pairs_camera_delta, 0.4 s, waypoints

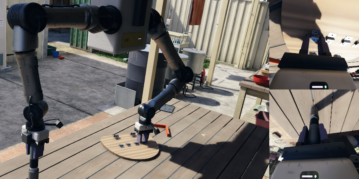R -380 239 1150, -13 95 30, 82 27 -50, 31. L 43 283 1701, -13 95 29, -87 4 -50, 28. Base. Camera 801, 13 -94 -30

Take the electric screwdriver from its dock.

R: position x=+2 y=-11 z=-3 rotation rx=+0.0 ry=-0.1 rz=+0.0 grip=-31 | L: position x=+0 y=+0 z=+0 | base forward=+0 left=+0 turn_left=+0.0
